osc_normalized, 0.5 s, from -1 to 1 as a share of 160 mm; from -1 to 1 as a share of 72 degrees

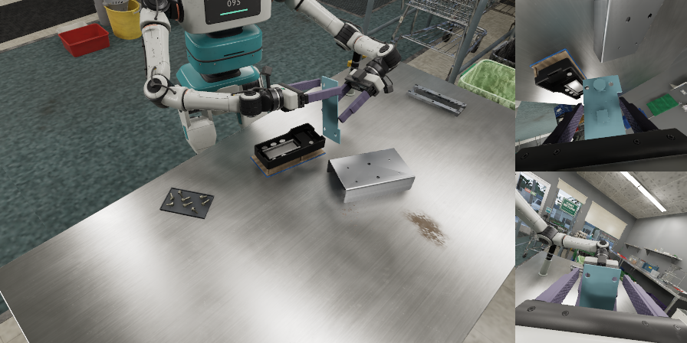R 529 143 1048, 1 100 -4, 95 0 31, 103. L 559 167 957, 16 -84 -51, 95 0 31, 86. Base. Camera 1407 -530 1745, -64 32 -70, 44 90 1

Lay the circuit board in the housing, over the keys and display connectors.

[0.001, 0.010, 0.002, 0.000, 0.000, -0.006, -0.21, -0.001, 0.000, -0.002, 0.000, 0.000, 0.000, -0.21, 0.000, 0.000, 0.000]
